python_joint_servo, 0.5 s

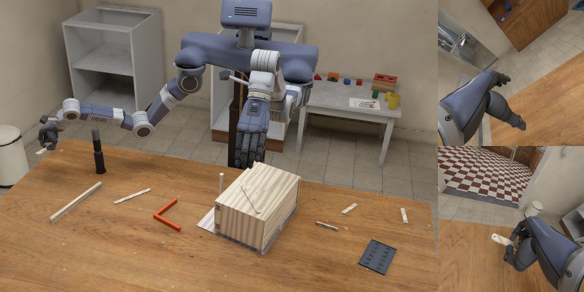R joints 71 47 -20 67 -9 -80 63, 350 -744 177, 26 -10 -96, -36 -93 0, 4, tips 18 32 107, 18 58 108, 7 45 63, -10 43 56, -22 42 51. L joints -4 109 -2 27 -1 -99 4, 688 161 558, -1 0 -100, -100 0 1, 96, tips 15 12 123, 21 -106 124, 4 -106 125, -13 -107 122, -28 -104 102. Torso joints 603. Base. Camera 1711 373 1230, -81 -23 -53, -28 96 2
right.servo_j([1.243, 0.816, -0.356, 1.178, -0.154, -1.392, 1.104])
right.gripper.move(0.004)
right.move_thumb(0.018, 0.032, 0.107)
right.move_index(0.018, 0.058, 0.108)
right.move_middle(0.007, 0.045, 0.063)
right.move_ring(-0.010, 0.043, 0.056)
right.move_little(-0.022, 0.042, 0.051)
left.servo_j([-0.070, 1.902, -0.028, 0.469, -0.016, -1.726, 0.063])
left.gripper.move(0.096)
left.move_thumb(0.015, 0.012, 0.123)
left.move_index(0.021, -0.106, 0.124)
left.move_middle(0.004, -0.106, 0.125)
left.move_ring(-0.013, -0.107, 0.122)
left.move_little(-0.028, -0.104, 0.102)
torso.move(0.603)
base.move(0.000, 0.000, 0.000)

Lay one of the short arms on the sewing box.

right.servo_j([1.240, 0.816, -0.357, 1.177, -0.157, -1.394, 1.109])
right.gripper.move(0.000)
right.move_thumb(0.017, 0.042, 0.101)
right.move_index(0.020, 0.047, 0.102)
left.servo_j([-0.069, 1.904, -0.027, 0.459, -0.015, -1.718, 0.062])
base.move(-0.095, -0.069, 0.000)
